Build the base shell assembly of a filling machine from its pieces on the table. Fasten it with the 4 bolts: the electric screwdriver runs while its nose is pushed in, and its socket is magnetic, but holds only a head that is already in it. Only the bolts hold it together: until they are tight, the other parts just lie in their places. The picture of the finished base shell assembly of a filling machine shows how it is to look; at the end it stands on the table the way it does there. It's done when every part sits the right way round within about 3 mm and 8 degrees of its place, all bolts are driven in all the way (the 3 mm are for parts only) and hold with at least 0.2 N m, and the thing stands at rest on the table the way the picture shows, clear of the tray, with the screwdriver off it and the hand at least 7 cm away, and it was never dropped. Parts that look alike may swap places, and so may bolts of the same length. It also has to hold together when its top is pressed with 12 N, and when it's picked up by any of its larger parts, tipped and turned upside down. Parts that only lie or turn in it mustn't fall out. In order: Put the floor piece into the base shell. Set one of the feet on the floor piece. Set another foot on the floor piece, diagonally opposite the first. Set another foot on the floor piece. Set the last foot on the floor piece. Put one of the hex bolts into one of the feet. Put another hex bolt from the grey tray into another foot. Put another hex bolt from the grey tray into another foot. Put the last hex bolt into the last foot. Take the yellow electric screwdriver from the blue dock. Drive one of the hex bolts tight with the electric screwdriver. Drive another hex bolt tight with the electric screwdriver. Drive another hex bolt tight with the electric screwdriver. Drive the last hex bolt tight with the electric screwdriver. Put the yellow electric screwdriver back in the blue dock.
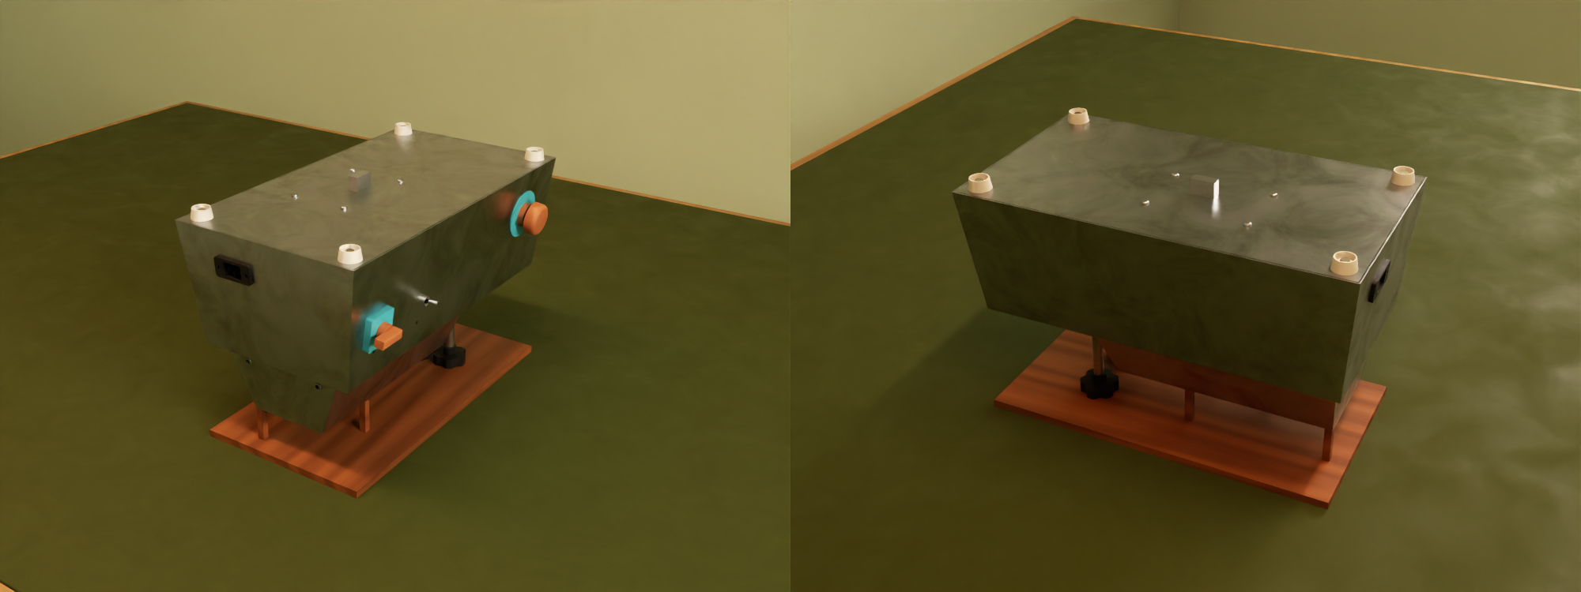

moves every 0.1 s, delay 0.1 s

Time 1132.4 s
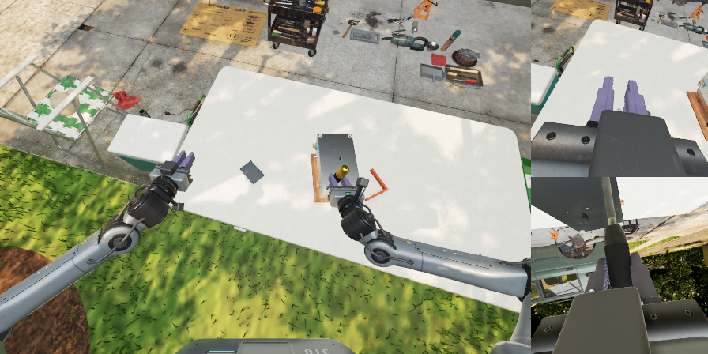C569 R563669313502554584400502501030e632603233 L440643327518539590598501480018e364609212 E500569

hold
R501505499
hold
Re495534458
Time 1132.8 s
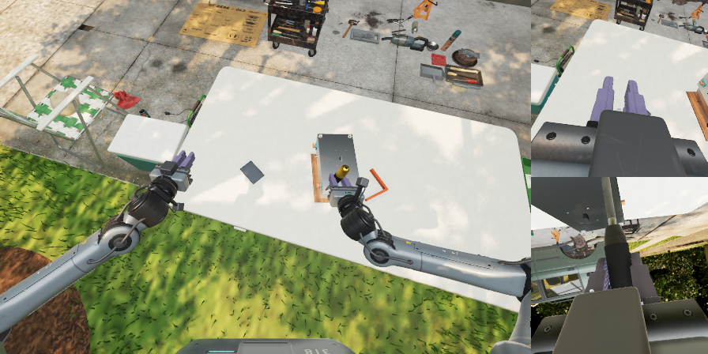C569 R564669313503554584400502502030e631603233 L440643327518539590598501480018e364609212 E500569

hold
hold
hold
hold
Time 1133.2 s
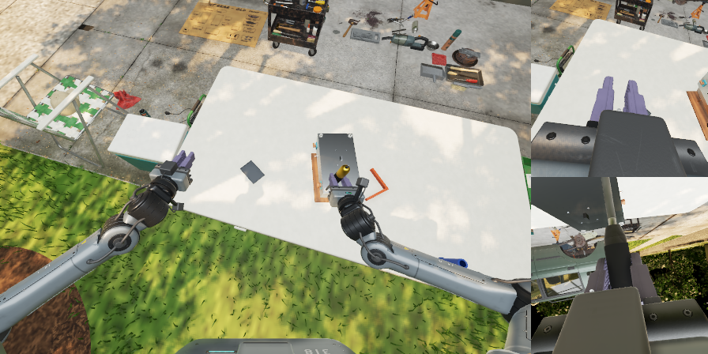C569 R564669313503554584400502502030e630611223 L440643327518539590598501480018e364609212 E500569

hold
hold
hold
hold
